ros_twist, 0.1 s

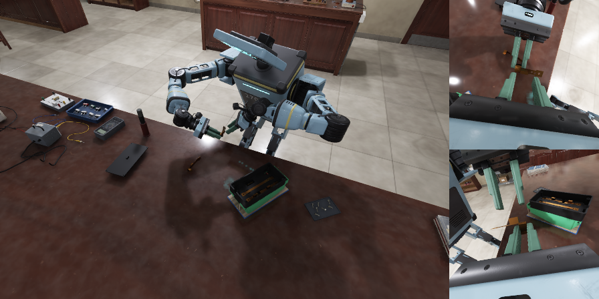R 491 -6 222, -39 84 -38, 91 42 0, 14. L 455 33 262, 28 -60 -74, -91 -42 0, 34. Base. Camera 1166 532 1009, -56 -41 -72, -61 79 1

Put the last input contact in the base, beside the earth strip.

right_twist: {linear: {x: 0.000, y: 0.000, z: 0.000}, angular: {x: 0.00, y: 0.00, z: 0.00}}
right_gripper: {position: 0.010}
left_twist: {linear: {x: -0.001, y: 0.000, z: 0.000}, angular: {x: 0.00, y: 0.00, z: 0.08}}
left_gripper: {position: 0.030}
cmd_vel: {linear: {x: 0.000, y: 0.000}, angular: {z: 0.00}}
